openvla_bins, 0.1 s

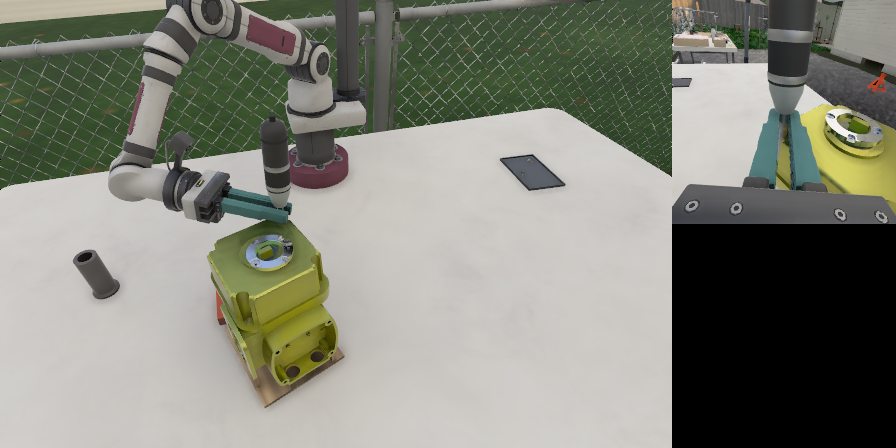R -82 -18 568, 97 22 -8, -20 64 -74, 10. Camera 561, -4 -76 -65

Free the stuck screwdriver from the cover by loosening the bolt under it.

128 128 128 128 128 128 0
